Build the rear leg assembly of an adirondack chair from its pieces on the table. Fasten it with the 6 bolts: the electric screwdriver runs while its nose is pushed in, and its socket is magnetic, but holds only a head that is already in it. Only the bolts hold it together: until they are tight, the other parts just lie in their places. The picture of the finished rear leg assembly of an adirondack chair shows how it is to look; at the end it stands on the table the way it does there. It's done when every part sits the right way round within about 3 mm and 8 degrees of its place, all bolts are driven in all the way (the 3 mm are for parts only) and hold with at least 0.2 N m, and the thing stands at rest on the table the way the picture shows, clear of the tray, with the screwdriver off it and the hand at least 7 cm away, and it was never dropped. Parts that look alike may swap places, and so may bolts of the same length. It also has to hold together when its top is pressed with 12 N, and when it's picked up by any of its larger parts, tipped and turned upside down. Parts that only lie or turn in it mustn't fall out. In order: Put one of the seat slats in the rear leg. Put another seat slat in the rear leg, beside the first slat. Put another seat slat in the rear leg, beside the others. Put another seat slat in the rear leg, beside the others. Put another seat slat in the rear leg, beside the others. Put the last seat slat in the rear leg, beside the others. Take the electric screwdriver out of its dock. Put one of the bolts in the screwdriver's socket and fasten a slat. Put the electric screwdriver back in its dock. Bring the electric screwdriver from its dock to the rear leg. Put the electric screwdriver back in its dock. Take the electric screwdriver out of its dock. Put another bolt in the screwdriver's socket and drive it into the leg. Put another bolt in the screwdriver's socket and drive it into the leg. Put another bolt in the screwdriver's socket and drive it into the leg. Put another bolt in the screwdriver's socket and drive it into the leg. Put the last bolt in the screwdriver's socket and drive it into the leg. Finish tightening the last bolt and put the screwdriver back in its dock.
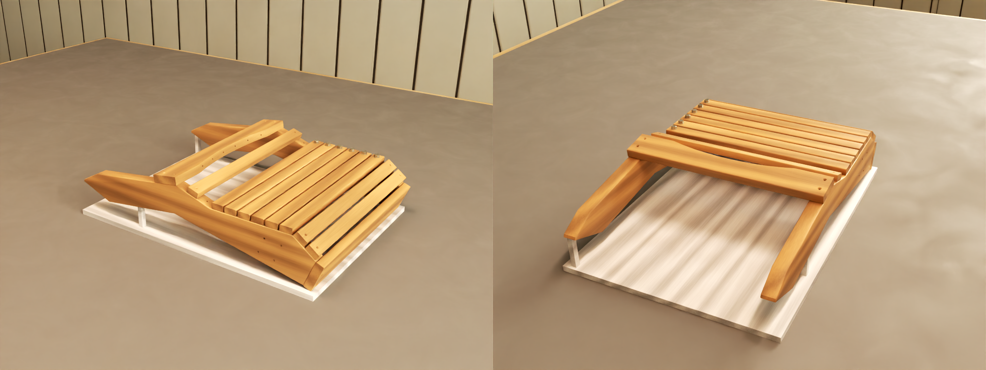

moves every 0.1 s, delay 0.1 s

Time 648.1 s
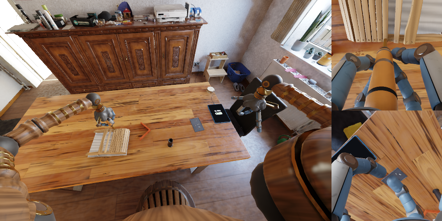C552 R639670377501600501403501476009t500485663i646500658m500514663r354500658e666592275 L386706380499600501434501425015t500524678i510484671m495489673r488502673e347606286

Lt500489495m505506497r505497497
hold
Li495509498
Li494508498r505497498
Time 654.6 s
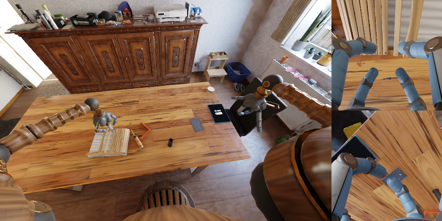C552 R640669377501600501403501476009t500485663i646500658m500514663r354500658e666592275 L386708367500600501434500425063t500542679i541500679m500459679r459500679e343607275

L499500468
L500501468e493499479
L500502469
L499500469
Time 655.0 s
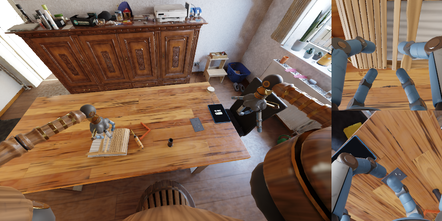C552 R640670377501600501403501476009t500485663i646500658m500514663r354500658e666592275 L387708353500600500434500425064t500542679i542500679m500458679r458500679e339607264

L499499470
L499500473
L499500478
L499499485
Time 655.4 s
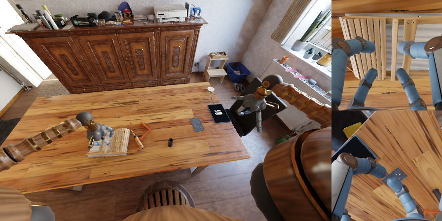C552 R640670377501600501403501476009t500485663i646500658m500514663r354500658e666592276 L387708342500600500434500425064t500542679i542500679m500458679r458500679e337607256

L499499492
L499500497
hold
L500499499
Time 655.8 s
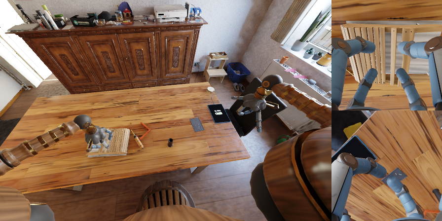C552 R639670377501600501403501476009t500485663i646500658m500514663r354500658e666592276 L386708338500600500434500425064t500542679i542500679m500458679r458500679e337607252

hold
hold
hold
hold
L500500499
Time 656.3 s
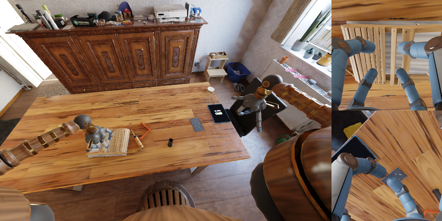C552 R640670377501600501403501476009t500485663i646500658m500514663r354500658e666592276 L387708338500600500434500425064t500542679i542500679m500458679r458500679e337607252

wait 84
L501499499500499500500
L506499500500498500500e501500507
L513500503500496500500
L522500506500494500500
